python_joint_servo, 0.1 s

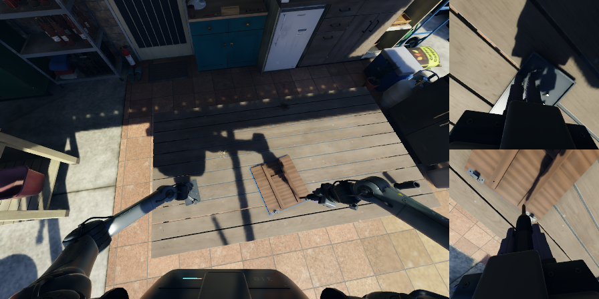R joints 6 82 -47 109 -52 -21 37, 270 -459 211, 1 0 -100, 93 -36 1, 29. L joints 13 37 -66 80 -26 -52 129, 319 248 19, 15 14 -98, 66 -75 0, 10. Torso joints 735. Base. Head 0 69. Camera 216 0 1002, 36 0 -93, 0 -100 0
right.servo_j([0.097, 1.423, -0.825, 1.898, -0.905, -0.358, 0.643])
right.gripper.move(0.029)
left.servo_j([0.234, 0.644, -1.150, 1.400, -0.451, -0.908, 2.259])
left.gripper.move(0.010)
torso.move(0.735)
base.move(0.000, 0.000, 0.000)
head.move(0.001, 1.200)

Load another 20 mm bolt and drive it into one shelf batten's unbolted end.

right.servo_j([0.099, 1.424, -0.823, 1.899, -0.909, -0.357, 0.644])
right.gripper.move(0.000)
left.servo_j([0.235, 0.635, -1.153, 1.386, -0.445, -0.903, 2.254])
